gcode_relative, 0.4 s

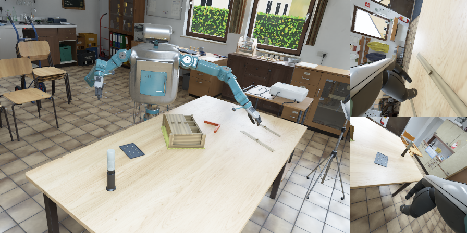R 432 -332 210, 0 1 -100, 100 0 0, 10, tips 15 29 124, 15 64 125, 6 44 74. L 417 753 110, -24 44 -87, -83 -56 -5, 11, tips 15 -28 124, 15 -65 125, 6 -43 74. Base. Camera 2065 107 841, -91 4 -40, 0 100 10

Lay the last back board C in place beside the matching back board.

T1 G91 G1 X0.0 Y0.0 Z0.0 A0.0 B0.0 C0.0 S9.5
T2 G91 G1 X0.0 Y0.0 Z0.0 A0.0 B0.0 C0.0 S11.2
M100 (base) -29.2 38.3 -7.4
